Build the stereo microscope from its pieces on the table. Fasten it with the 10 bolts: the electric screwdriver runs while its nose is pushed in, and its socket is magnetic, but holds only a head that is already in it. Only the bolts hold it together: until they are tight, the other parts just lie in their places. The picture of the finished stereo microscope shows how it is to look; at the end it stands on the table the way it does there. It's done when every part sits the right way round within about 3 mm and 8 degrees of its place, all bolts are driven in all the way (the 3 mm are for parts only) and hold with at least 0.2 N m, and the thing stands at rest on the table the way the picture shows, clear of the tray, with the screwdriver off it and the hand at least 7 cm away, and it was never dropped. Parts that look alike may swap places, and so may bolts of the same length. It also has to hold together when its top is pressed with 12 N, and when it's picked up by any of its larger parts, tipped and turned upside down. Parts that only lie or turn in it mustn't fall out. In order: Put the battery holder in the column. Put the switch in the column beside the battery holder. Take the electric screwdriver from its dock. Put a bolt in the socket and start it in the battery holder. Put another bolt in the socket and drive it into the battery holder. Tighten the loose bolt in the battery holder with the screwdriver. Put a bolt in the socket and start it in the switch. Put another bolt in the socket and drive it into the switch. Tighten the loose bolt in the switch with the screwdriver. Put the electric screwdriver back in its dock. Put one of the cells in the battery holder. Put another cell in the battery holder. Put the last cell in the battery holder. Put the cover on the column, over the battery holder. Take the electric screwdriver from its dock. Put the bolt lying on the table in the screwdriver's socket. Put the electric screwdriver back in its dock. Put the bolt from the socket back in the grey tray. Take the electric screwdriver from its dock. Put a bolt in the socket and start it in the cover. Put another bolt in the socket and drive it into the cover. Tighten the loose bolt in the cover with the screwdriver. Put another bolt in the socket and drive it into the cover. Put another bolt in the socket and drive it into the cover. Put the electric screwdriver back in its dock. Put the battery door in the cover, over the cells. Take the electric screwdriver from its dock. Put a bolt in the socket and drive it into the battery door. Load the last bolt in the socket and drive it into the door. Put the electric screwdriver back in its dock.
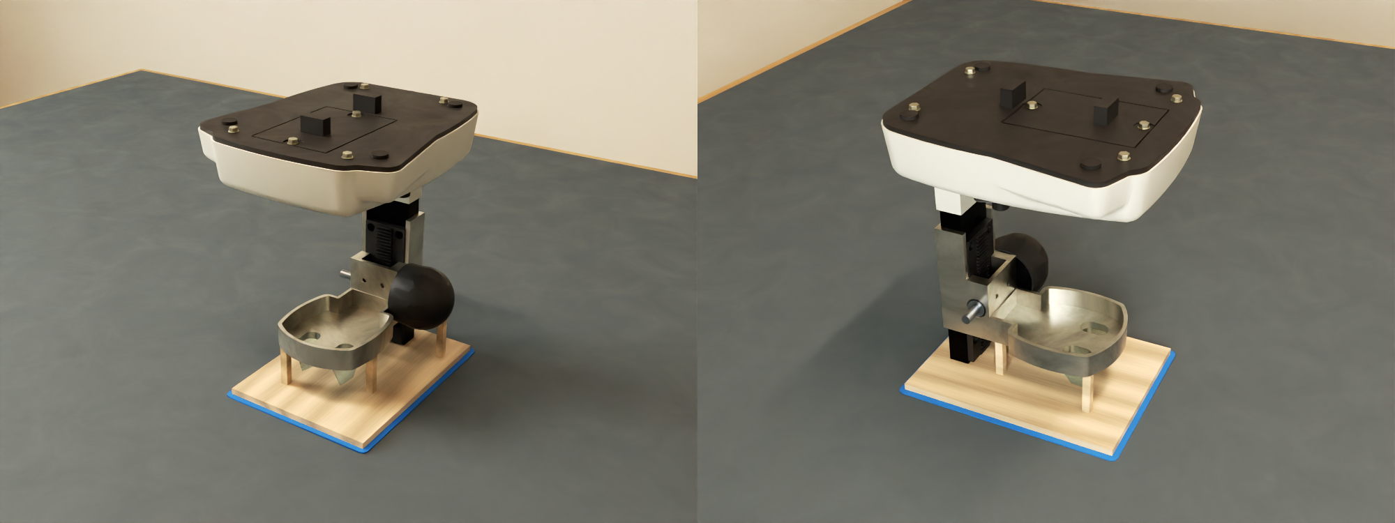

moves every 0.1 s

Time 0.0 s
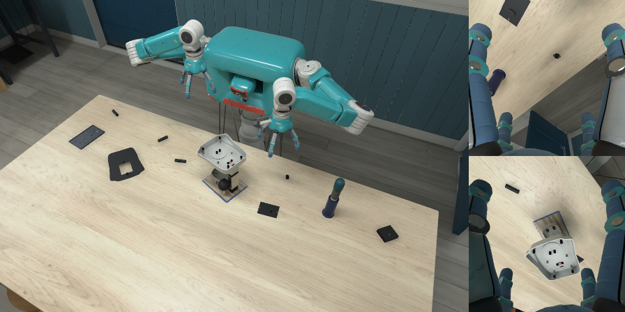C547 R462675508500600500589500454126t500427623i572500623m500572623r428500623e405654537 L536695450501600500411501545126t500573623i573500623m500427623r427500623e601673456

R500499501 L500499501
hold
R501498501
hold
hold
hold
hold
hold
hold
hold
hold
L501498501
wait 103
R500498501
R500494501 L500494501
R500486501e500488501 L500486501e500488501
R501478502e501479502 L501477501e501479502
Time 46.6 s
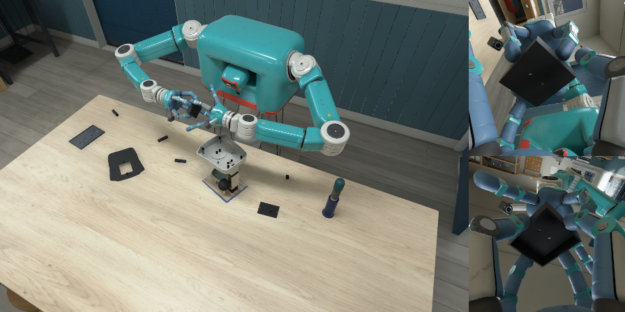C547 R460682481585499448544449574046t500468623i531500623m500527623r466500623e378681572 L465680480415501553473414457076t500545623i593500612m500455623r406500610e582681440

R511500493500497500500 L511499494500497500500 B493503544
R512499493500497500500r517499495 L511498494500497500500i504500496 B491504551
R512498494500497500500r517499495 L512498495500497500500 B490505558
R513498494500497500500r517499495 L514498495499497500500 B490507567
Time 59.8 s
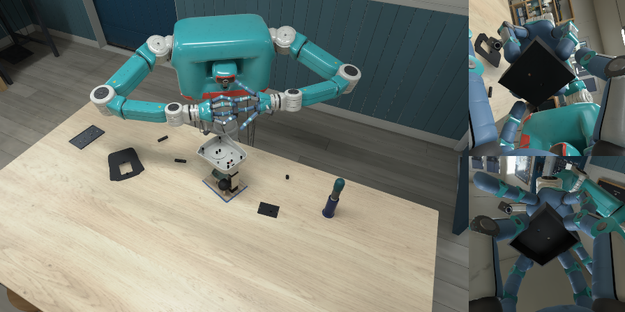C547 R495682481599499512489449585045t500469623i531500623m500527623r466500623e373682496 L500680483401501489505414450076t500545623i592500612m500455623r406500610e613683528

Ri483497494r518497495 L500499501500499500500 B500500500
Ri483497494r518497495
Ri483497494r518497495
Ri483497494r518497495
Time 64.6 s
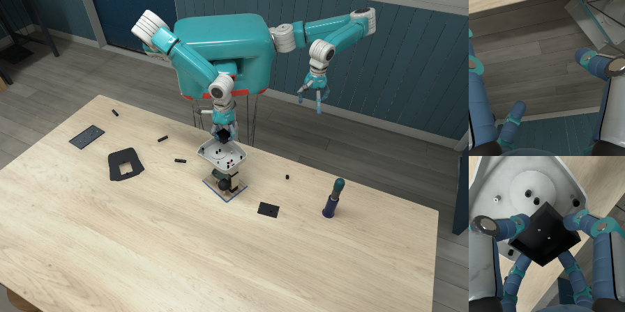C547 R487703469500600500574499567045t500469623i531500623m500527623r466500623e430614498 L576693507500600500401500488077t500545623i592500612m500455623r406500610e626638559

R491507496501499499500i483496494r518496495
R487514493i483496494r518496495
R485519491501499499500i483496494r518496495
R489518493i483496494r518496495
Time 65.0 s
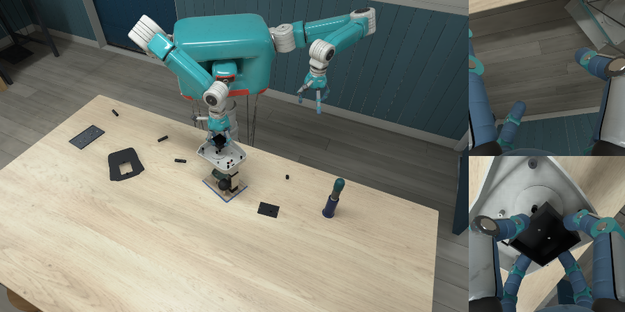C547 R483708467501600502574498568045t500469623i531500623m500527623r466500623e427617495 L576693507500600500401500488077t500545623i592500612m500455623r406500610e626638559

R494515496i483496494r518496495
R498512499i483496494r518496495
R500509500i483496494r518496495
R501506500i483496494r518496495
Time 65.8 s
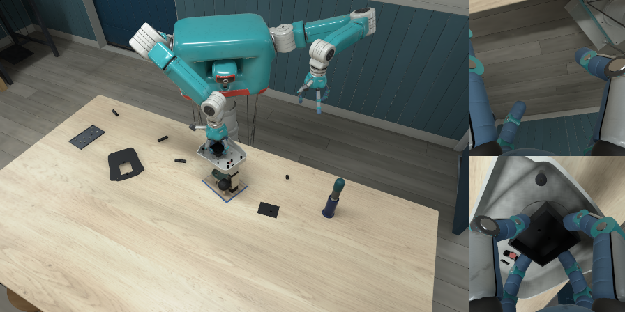C547 R480717465502600502573497568045t500469623i531500623m500527623r466500623e428621492 L576693507500600500401500488077t500545623i592500612m500455623r406500610e626638559

Ri483496494r518496495
Ri483496494r518496495
Ri483496494r518496495
Ri483496494r518496495
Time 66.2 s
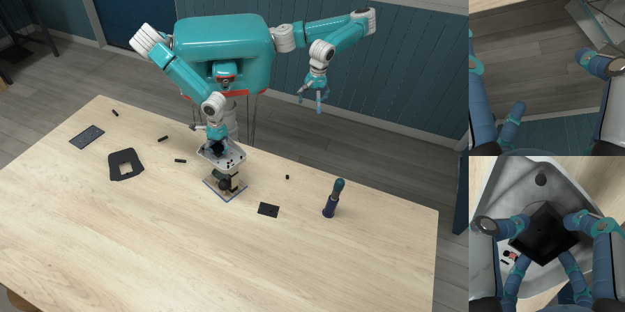C547 R480717465502600502573497568045t500469623i531500623m500527623r466500623e428621492 L576693507500600500401500488077t500545623i592500612m500455623r406500610e626638559

Ri483496494r518496495
Ri483496494r518496495
Ri483496494r518496495
Ri483496494r518496495
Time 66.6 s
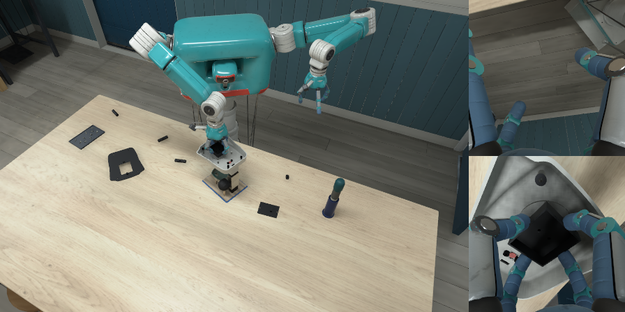C547 R480717465502600502573497568045t500469623i531500623m500527623r466500623e428621492 L576693507500600500401500488077t500545623i592500612m500455623r406500610e626638559

R500498502i483496494r518496495
Ri483496494r518496495
Ri483496494r518496495
Ri483496494r518496495
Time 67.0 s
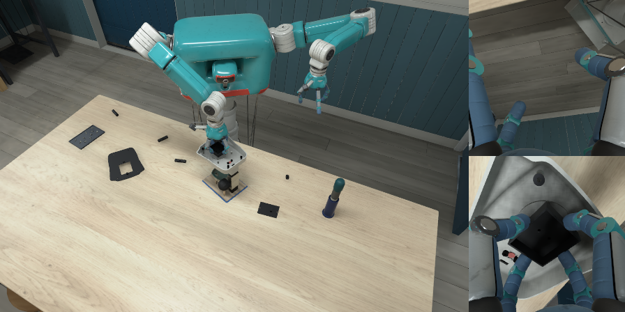C547 R480717465502600502573497568045t500469623i531500623m500527623r466500623e428621492 L576693507500600500401500488077t500545623i592500612m500455623r406500610e626638559

Ri483496494r518496495
Ri483496494r518496495
Ri483496494r518496495
Ri483496494r518496495
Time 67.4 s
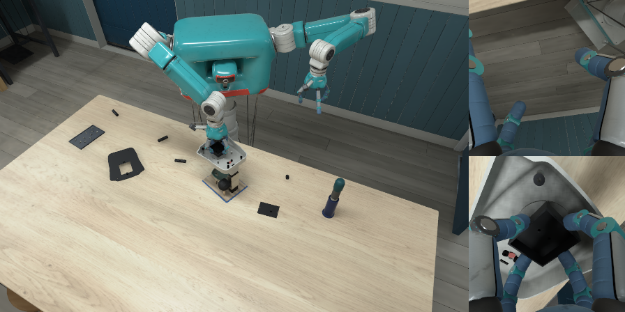C547 R480717465502600502573497568045t500469623i531500623m500527623r466500623e428621492 L576693507500600500401500488077t500545623i592500612m500455623r406500610e626638559

Ri483496494m499486495r518496495
Ri483496494m499486495r518496495
Ri483496494m499486495r518496495
Rt500509497i489498496m500491497r512498497
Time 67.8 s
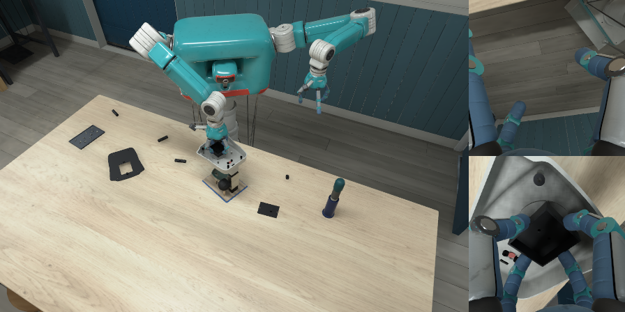C547 R480717465502600502573497568045t500469623i531500623m500527623r466500623e428621492 L576693507500600500401500488077t500545623i592500612m500455623r406500610e626638559

Rt500502499i497499499m500498499r503499499
Rt500499500i501500500m500501500r499500500
Rt500498500i502500500m500502500r498500500
Rt500497500i503500500m500503500r497500500
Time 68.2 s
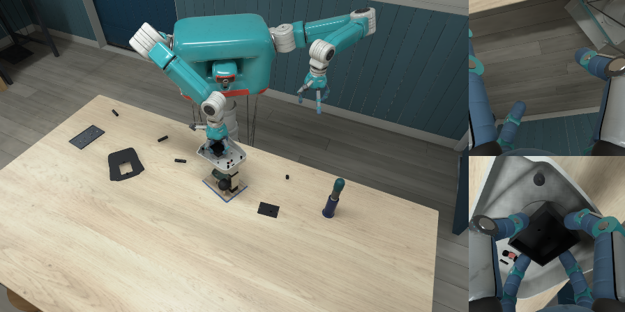C547 R480717465502600502573497568048t500467623i532500623m500529623r464500623e428621492 L576693507500600500401500488077t500545623i592500612m500455623r406500610e626638559

Rt500495500i506500500m500507500r495500500
Rt500490500i510500500m500513500r491500500
Rt500493500i508500500r494500500
Rr497500500
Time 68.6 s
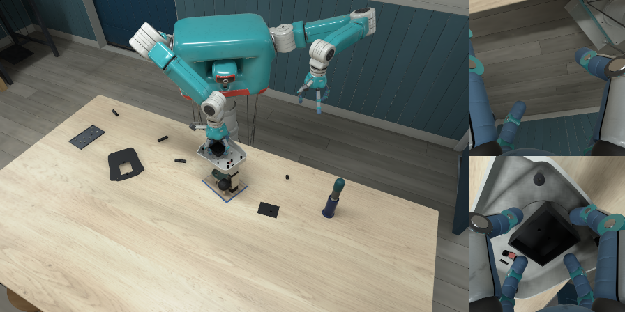C547 R480717465502600502573497568067t500459623i540500623m500539623r457500623e428621492 L576693507500600500401500488077t500545623i592500612m500455623r406500610e626638559

hold
hold
hold
hold
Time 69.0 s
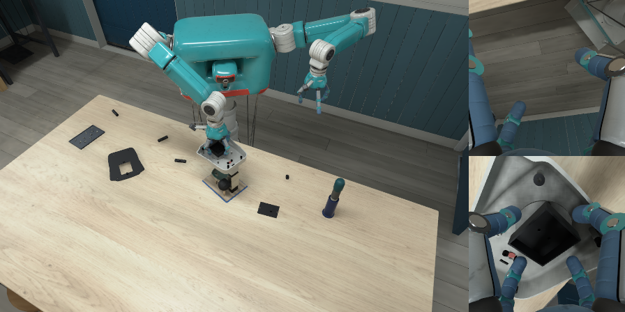C547 R480717465502600502573497568071t500458623i542500623m500542623r457500623e428621492 L576693507500600500401500488077t500545623i592500612m500455623r406500610e626638559

hold
hold
hold
hold
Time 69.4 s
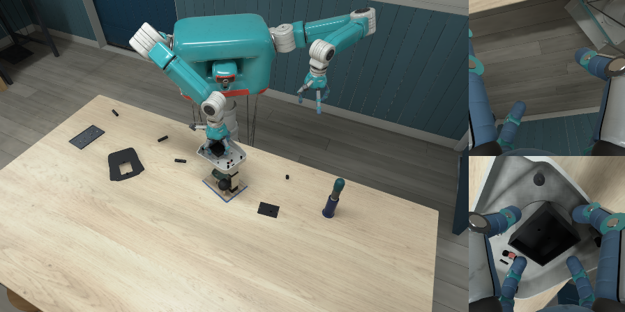C547 R480717465502600502573497568071t500458623i542500623m500542623r457500623e428621492 L576693507500600500401500488077t500545623i592500612m500455623r406500610e626638559

hold
hold
hold
hold
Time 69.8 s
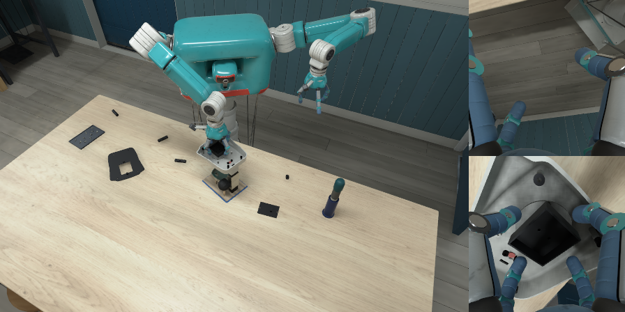C547 R480717465502600502573497568071t500458623i542500623m500542623r457500623e428621492 L576693507500600500401500488077t500545623i592500612m500455623r406500610e626638559

hold
hold
hold
hold
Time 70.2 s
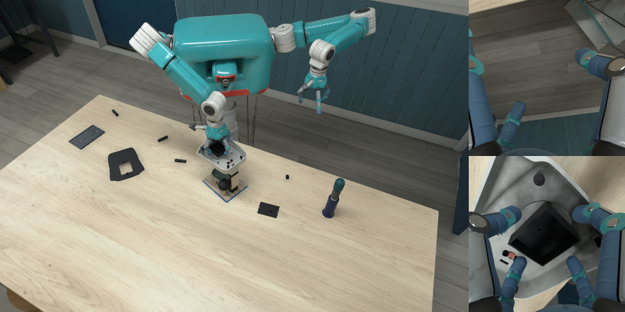C547 R480717465502600502573497568071t500458623i542500623m500542623r457500623e428621492 L576693507500600500401500488077t500545623i592500612m500455623r406500610e626638559

hold
hold
hold
hold
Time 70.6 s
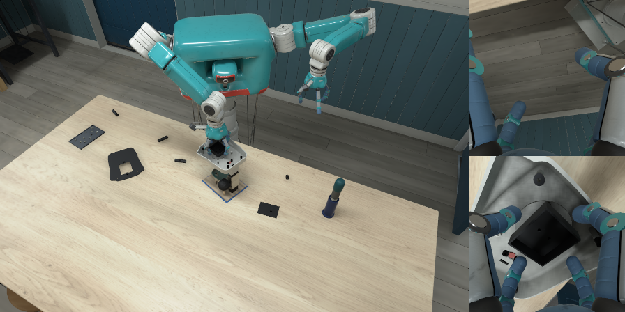C547 R480717465502600502573497568071t500458623i542500623m500542623r457500623e428621492 L576693507500600500401500488077t500545623i592500612m500455623r406500610e626638559

hold
hold
hold
hold
hold
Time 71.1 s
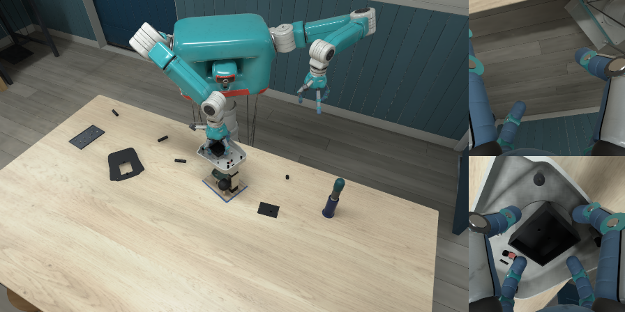C547 R480717465502600502573497568071t500458623i542500623m500542623r457500623e428621492 L576693507500600500401500488077t500545623i592500612m500455623r406500610e626638559

hold
hold
hold
hold
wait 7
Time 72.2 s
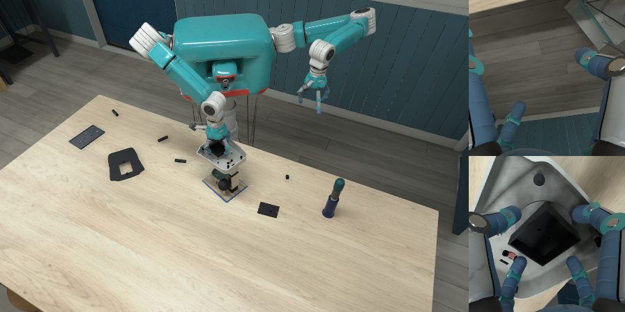C547 R480717465502600502573497568071t500458623i542500623m500542623r457500623e428621492 L576693507500600500401500488077t500545623i592500612m500455623r406500610e626638559

hold
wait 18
R500495500
R500490500
R498482501
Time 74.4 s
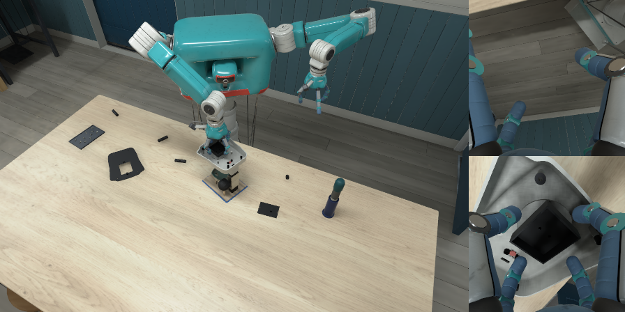C547 R480716465502600502573497568071t500458623i542500623m500542623r457500623e428621493 L576693507500600500401500488077t500545623i592500612m500455623r406500610e626638559

R493475504
R482476508
R469481511
R458484514
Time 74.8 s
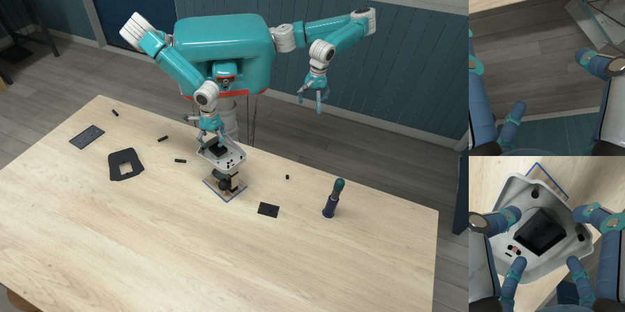C547 R473707468502600502573497568071t500458623i542500623m500542623r457500623e419613496 L576693507500600500401500488077t500545623i592500612m500455623r406500610e626638559

R452485516
R449488516499500501500
R448490516e448496518
R450489516e439508517 Le499497501
